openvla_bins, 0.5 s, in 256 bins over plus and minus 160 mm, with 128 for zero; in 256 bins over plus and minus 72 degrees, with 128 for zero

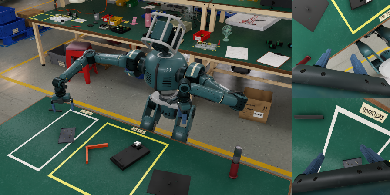R -559 83 1968, 1 85 53, 99 -6 8, 110. L 198 115 1610, 1 85 53, -19 -52 83, 60. Base. Camera 1202, -1 -85 -53

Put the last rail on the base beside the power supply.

68 102 186 128 139 134 255 128 128 128 128 128 128 140 128 128 128
